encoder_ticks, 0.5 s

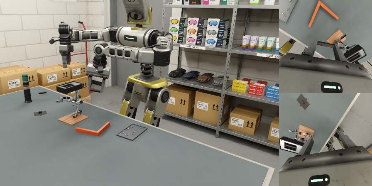R joints 82 50 -70 106 -91 105 -85, 431 -222 274, 0 0 -100, -64 -76 0, 84. L joints 81 41 -83 104 -96 82 108, 456 124 208, 10 -17 -98, 71 -68 19, 54. Torso joints 437. Base. Camera 1102 1120 595, -65 -68 -33, -73 69 2
2981,2618,1254,3255,1010,3240,1083,84,2975,2518,1109,3233,954,2981,3278,54,437,0,0,2048

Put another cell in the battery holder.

2981,2619,1254,3255,1010,3239,1082,84,3039,2236,1109,2952,972,3084,3658,46,437,0,0,2048
